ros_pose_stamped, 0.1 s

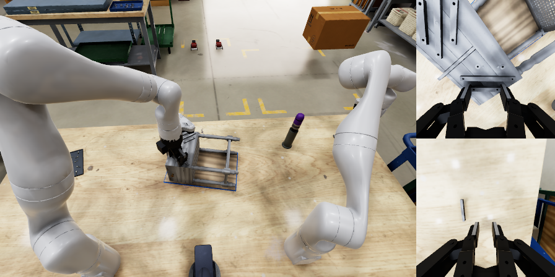R 515 -740 65, 0 0 -100, -9 -100 0, 24. L 376 88 157, 0 0 -100, -77 -63 0, 52. Camera -84 -5 821, 63 -4 -77, -7 -100 0
right_pose: {position: {x: 0.5154, y: -0.7404, z: 0.0653}, orientation: {x: -0.999, y: 0.047, z: 0.001, w: 0.001}}
right_gripper: {position: 0.0240}
left_pose: {position: {x: 0.3764, y: 0.0879, z: 0.1574}, orientation: {x: -0.904, y: 0.427, z: 0.001, w: 0.001}}
left_gripper: {position: 0.0520}

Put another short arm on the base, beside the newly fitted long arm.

right_pose: {position: {x: 0.5154, y: -0.7402, z: 0.0656}, orientation: {x: -0.999, y: 0.047, z: 0.001, w: 0.001}}
left_pose: {position: {x: 0.3770, y: 0.0880, z: 0.1546}, orientation: {x: -0.904, y: 0.427, z: 0.001, w: 0.001}}
left_gripper: {position: 0.0430}
